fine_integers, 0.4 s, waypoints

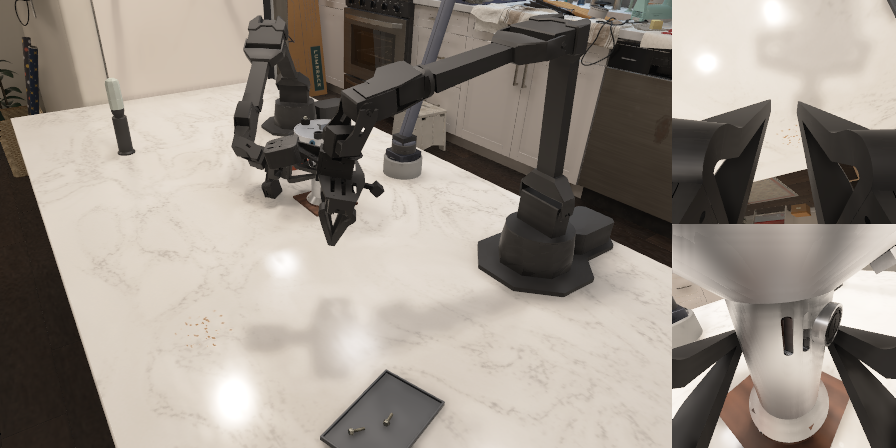R 264 35 84, -63 77 -13, 78 63 -1, 61. L 471 398 160, 14 -12 -98, 55 83 -3, 21. Camera 831 974 565, -47 -73 -49, -84 54 0
26398,3457,8420,-7565,-15749,-6500,6052,47138,39787,15982,8571,28415,-1185,2103

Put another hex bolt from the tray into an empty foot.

26391,3437,8423,-7557,-15773,-6481,5627,51737,49367,11984,5803,30201,-548,2109
